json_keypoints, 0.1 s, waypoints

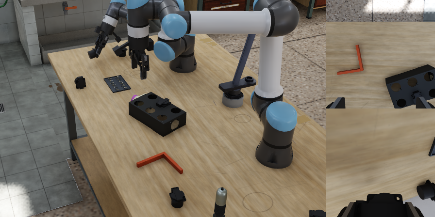R 485 -600 856, 54 25 -80, 4 95 32, 62. L 541 148 1124, 0 0 -100, 0 -100 0, 85. Camera 1084 1538 1946, -35 -76 -55, -91 41 2
{"right": {"points": [419.8, -629.9, 952.9, 482.8, -639.0, 843.2, 486.4, -561.4, 869.6]}, "left": {"points": [541.4, 147.5, 1244.2, 541.3, 94.9, 1124.1, 541.3, 200.3, 1124.2]}}

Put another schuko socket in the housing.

{"right": {"points": [422.0, -607.0, 957.8, 480.5, -603.0, 847.6, 486.3, -540.4, 874.1]}, "left": {"points": [541.4, 147.8, 1244.2, 541.4, 95.1, 1124.2, 541.3, 200.5, 1124.2]}}
